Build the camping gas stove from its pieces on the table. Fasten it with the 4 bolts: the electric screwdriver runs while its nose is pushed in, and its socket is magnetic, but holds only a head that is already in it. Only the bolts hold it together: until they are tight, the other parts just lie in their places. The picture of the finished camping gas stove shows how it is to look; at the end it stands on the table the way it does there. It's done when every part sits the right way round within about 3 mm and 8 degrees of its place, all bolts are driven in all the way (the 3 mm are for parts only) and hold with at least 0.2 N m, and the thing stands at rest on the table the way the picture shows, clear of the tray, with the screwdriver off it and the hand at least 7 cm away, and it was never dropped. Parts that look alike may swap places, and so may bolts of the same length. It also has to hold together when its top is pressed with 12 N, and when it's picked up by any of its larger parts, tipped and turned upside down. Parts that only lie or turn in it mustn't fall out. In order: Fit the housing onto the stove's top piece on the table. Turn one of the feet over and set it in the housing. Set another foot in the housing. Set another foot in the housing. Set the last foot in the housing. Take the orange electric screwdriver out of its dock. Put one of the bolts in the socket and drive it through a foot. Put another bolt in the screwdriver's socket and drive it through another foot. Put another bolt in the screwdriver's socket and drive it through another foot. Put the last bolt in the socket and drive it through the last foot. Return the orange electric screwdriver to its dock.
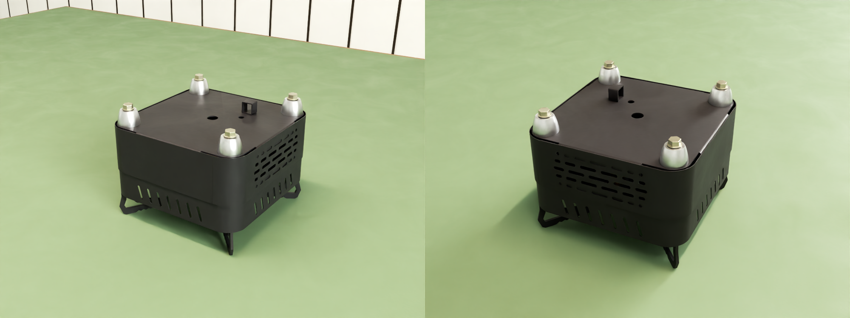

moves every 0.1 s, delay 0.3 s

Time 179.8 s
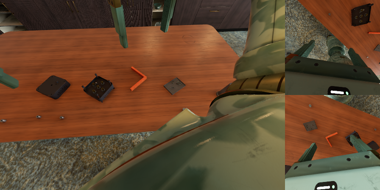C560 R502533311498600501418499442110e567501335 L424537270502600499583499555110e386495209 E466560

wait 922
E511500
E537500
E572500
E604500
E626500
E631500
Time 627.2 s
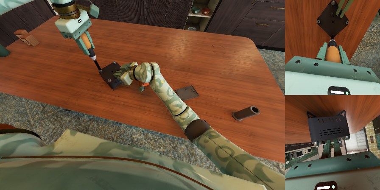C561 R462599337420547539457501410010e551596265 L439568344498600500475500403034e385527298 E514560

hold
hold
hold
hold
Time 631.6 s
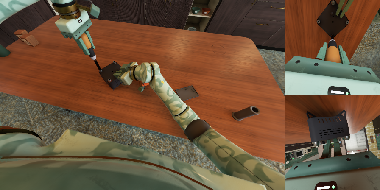C561 R462599337420547539457501410010e551596265 L439568344498600500475500403034e385530299 E514560

hold
hold
hold
hold
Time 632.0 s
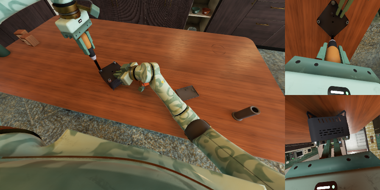C561 R462599337420547539457501410010e551596265 L439568344498600500475500403034e385530299 E514560

hold
hold
hold
hold
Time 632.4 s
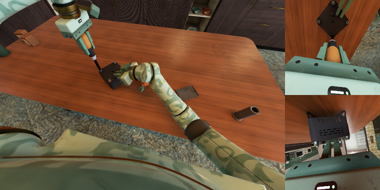C561 R462599337420547539457501410010e551596265 L439568344498600500475500403034e385530299 E514560

hold
hold
hold
hold
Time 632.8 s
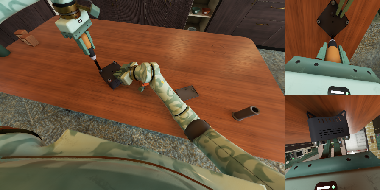C561 R462599337420547539457501410010e551596265 L439568344498600500475500403034e385530299 E514560

hold
hold
hold
hold
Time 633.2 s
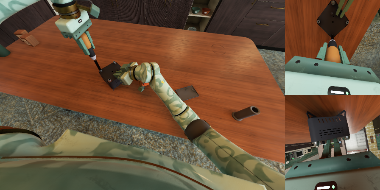C561 R462599337420547539457501410010e551596265 L439568344498600500475500403034e385530299 E514560

hold
hold
hold
hold
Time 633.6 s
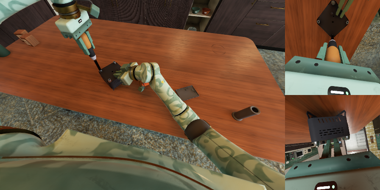C561 R462599337420547539457501410010e551596265 L439568344498600500475500403034e385530299 E514560

hold
hold
hold
hold
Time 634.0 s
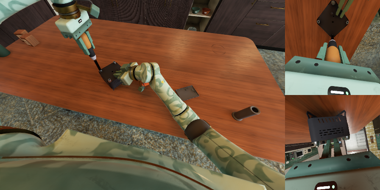C561 R462599337420547539457501410010e551596265 L439568344498600500475500403034e385530299 E514560

hold
hold
hold
hold
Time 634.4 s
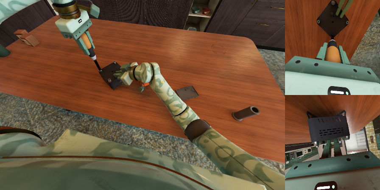C561 R462599337420547539457501410010e551596265 L439568344498600500475500403034e385530299 E514560

hold
hold
hold
hold
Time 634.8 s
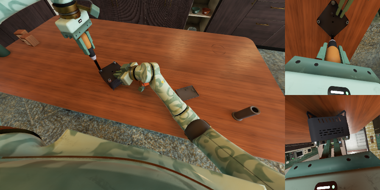C561 R462599337420547539457501410010e551596265 L439568344498600500475500403034e385530299 E514560

hold
hold
hold
hold
